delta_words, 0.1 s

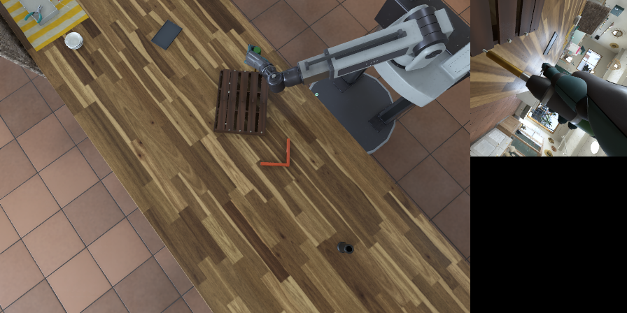R 78 1262 763, 19 26 95, -98 12 16, 0, tips 65 96 78, 21 43 87, 5 34 82, -11 34 77, -28 41 73. Base. Camera 1434, -2 98 21, 100 2 0

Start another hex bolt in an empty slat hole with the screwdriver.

R right 2 tipaway 0t500499501i500498494m500500492r500500494l500499498
